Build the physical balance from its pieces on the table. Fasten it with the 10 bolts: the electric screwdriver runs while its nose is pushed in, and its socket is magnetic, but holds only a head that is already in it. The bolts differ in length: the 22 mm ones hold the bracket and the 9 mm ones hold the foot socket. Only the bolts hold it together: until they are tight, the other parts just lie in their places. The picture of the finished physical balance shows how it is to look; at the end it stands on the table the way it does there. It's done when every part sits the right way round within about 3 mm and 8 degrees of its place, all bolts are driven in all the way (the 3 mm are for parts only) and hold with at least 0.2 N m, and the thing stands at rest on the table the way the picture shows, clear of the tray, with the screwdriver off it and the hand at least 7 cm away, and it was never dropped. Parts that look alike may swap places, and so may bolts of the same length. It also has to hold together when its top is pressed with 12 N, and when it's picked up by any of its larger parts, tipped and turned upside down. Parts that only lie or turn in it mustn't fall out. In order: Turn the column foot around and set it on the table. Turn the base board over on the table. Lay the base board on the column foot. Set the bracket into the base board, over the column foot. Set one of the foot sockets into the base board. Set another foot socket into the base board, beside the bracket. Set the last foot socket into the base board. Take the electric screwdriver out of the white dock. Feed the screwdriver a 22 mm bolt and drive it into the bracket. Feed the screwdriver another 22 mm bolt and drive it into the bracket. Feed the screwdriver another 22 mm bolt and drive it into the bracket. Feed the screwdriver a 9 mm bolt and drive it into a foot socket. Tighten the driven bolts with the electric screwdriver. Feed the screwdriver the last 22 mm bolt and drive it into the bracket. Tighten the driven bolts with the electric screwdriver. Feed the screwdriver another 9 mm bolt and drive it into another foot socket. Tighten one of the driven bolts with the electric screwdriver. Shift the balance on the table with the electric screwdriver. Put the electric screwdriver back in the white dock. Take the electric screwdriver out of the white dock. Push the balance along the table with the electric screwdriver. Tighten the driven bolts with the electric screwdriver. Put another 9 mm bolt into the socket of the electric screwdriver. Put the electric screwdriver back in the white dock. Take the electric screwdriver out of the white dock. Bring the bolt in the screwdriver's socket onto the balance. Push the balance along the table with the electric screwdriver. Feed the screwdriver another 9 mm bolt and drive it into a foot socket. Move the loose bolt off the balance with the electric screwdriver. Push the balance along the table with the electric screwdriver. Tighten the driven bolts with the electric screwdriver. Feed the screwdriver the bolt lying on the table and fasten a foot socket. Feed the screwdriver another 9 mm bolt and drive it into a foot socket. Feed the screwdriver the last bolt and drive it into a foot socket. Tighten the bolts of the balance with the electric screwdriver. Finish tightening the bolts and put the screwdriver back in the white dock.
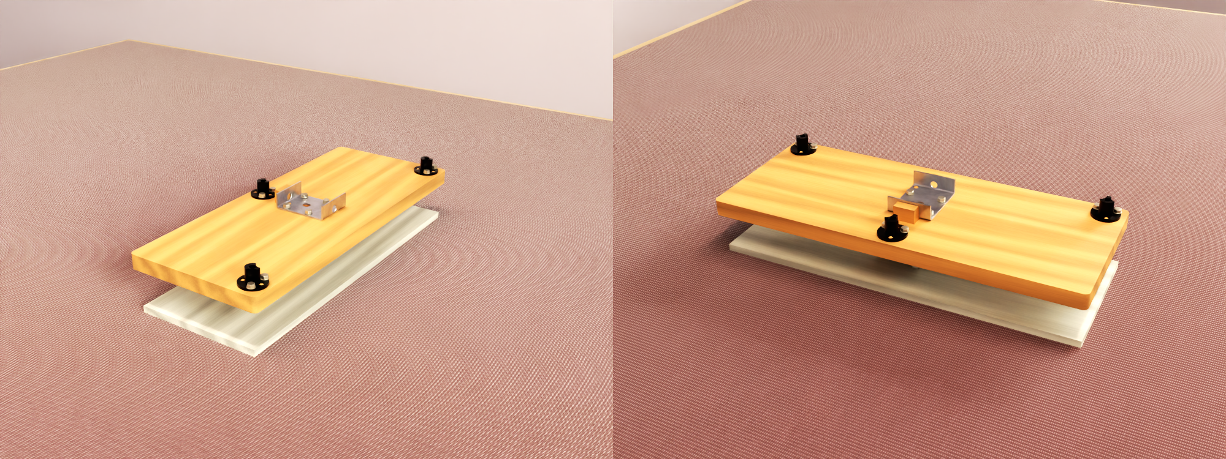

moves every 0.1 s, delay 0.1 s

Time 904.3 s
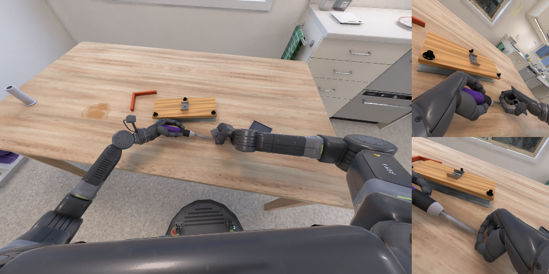C558 R515638337462592502502498600000t518538606i519551608m507544567r490541559l479541554e609583291 L475624337595530492497481402022t515473624i523438625m506435625r489457556l478459551e401613244 E497553

hold
hold
hold
hold
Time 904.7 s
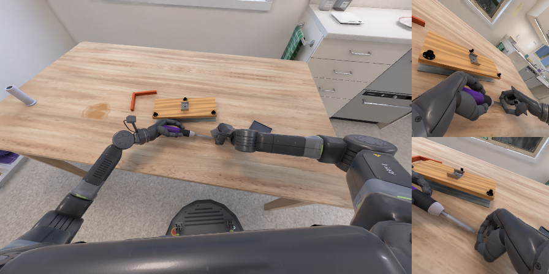C558 R515638337462593502502498600000t518538606i519551608m507544567r490541559l479541554e609583291 L475624338595530491497481402022t515473624i523438625m506435625r489457556l478459551e401613244 E497553

hold
hold
hold
hold
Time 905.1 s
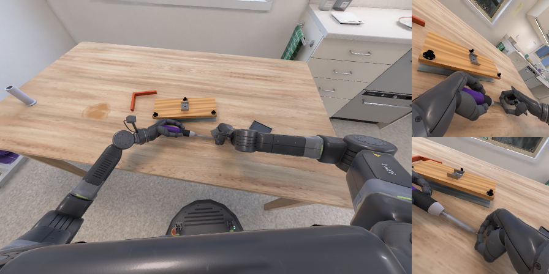C558 R515638337462593502502498600000t518538606i519551608m507544567r490541559l479541554e609583291 L475624338595530491497481402022t515473624i523438625m506435625r489457556l478459551e401613244 E497553

hold
hold
hold
hold
